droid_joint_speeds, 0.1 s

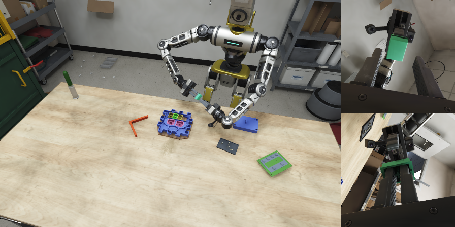R joints 42 63 -83 110 34 24 67, 417 -100 140, 47 88 -4, -58 34 74, 8. L joints 51 5 -52 36 -47 95 33, 449 -47 137, -48 -88 4, 66 -33 68, 48. Torso joints 397. Base. Camera 1387 198 983, -63 -32 -71, -45 89 0

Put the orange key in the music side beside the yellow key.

[0.00, -0.01, 0.00, -0.01, -0.01, 0.00, 0.01, 1.00, 0.01, -0.01, 0.00, -0.03, 0.00, 0.01, -0.01, 0.57, 0.001, 0.000, 0.000, 0.00]
